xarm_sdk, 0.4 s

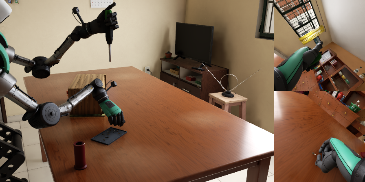R 584 -71 13, 17 6 -98, 35 -93 0, 0, tips 17 36 106, 18 58 108, 6 44 74, -10 40 66, -21 39 59. L 570 -67 529, 9 -96 27, -97 -15 -18, 0, tips 66 -95 78, 21 -42 88, 5 -32 77, -11 -34 76, -29 -46 77. Base. Camera 156 -1243 582, 39 87 -30, 91 -41 0
right.set_servo_cartesian([583.7, -70.5, 12.6, 179.8, -10.2, 20.8])
right.set_gripper_position(0)
right.move_thumb(17.4, 36.0, 106.2)
right.move_index(18.4, 57.7, 107.6)
right.move_middle(6.5, 43.6, 74.2)
right.move_ring(-9.9, 40.3, 66.0)
right.move_little(-21.1, 39.0, 59.3)
left.set_servo_cartesian([570.0, -67.1, 529.1, -33.7, -70.7, 130.8])
left.set_gripper_position(0)
left.move_thumb(66.2, -95.4, 78.3)
left.move_index(21.4, -42.2, 87.7)
left.move_middle(5.5, -32.4, 76.8)
left.move_ring(-10.6, -33.7, 76.0)
left.move_little(-28.7, -45.9, 77.3)
base.move(0.0, 0.0, 0.0)

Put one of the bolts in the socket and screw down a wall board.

right.set_servo_cartesian([592.9, -65.9, -1.1, 179.8, -10.3, 20.8])
right.set_gripper_position(1)
right.move_index(18.6, 57.3, 107.3)
right.move_middle(6.3, 43.8, 73.8)
right.move_ring(-9.9, 40.4, 66.1)
right.move_little(-20.9, 38.9, 59.3)
left.set_servo_cartesian([569.5, -67.1, 530.1, -34.5, -70.9, 131.6])
left.move_thumb(64.0, -95.6, 79.8)
left.move_index(21.4, -40.9, 85.2)
left.move_middle(5.5, -33.9, 71.5)
left.move_ring(-10.7, -35.1, 73.3)
left.move_little(-28.7, -45.4, 76.6)
base.move(0.0, 0.1, 0.0)
